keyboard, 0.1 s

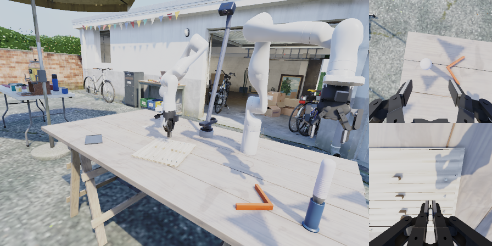R -67 389 1114, 5 100 -2, 36 0 93, 6. L 441 169 556, -16 94 -30, -87 0 49, 71. Camera 466, 2 27 96, 100 -6 0

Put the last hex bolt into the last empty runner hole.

R> d22 r1 s1 q1 l1 x6
